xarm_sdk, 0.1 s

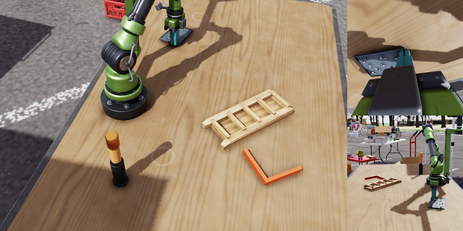R 90 388 27, 1 -4 -100, -26 -97 4, 3. Camera 374 -795 888, -16 65 -74, 97 24 1
arm.set_servo_cartesian([89.8, 387.9, 27.0, 177.6, -1.0, -14.9])
arm.set_gripper_position(25)

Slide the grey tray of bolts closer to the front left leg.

arm.set_servo_cartesian([100.3, 382.4, 28.0, 177.4, -1.7, -11.9])
arm.set_gripper_position(1)
